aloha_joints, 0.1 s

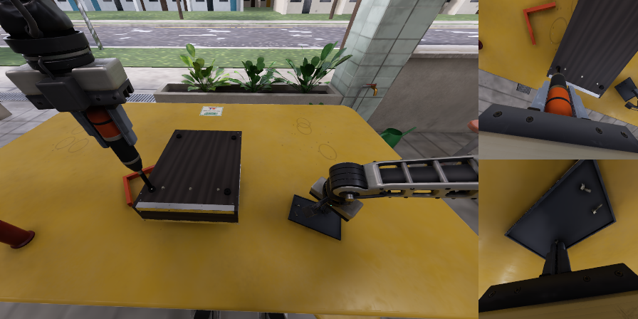R joints 88 57 -120 124 -125 75 -53, 366 -273 18, 19 -24 -95, 77 63 0, 2. L joints 126 57 -101 117 -64 98 -110, 354 222 301, 0 0 -100, 16 -99 0, 34. Torso joints 365. Base. Head 0 45. Camera 121 0 481, 71 0 -71, 0 -100 0
[2.202, 0.994, -1.768, 2.050, -1.118, 1.709, -1.926, 0.31, 1.540, 0.997, -2.091, 2.165, -2.187, 1.317, -0.917, 0.02, 0.365, 0.000, 0.000, 0.000, 0.000, 0.787]

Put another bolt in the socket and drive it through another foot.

[2.204, 0.994, -1.767, 2.052, -1.120, 1.709, -1.924, 0.22, 1.539, 0.998, -2.091, 2.165, -2.188, 1.317, -0.916, 0.00, 0.365, 0.000, 0.000, 0.000, 0.003, 0.787]
